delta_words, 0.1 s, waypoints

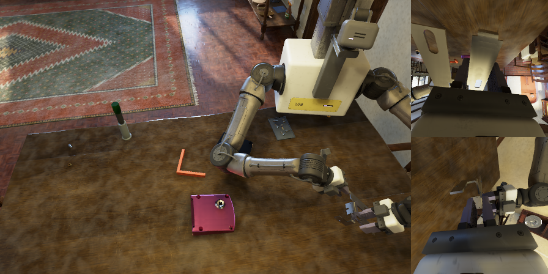R 454 852 463, 76 65 -8, 65 -76 -6, 14. L 530 920 373, -64 77 5, -20 -10 -97, 39. Base. Camera 1095, -1 77 63, 100 1 0

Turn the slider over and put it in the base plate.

R right 15 down 13 near 1 tipaway 0 L up 1 near 1 tipaway 0 close 11 B501500500
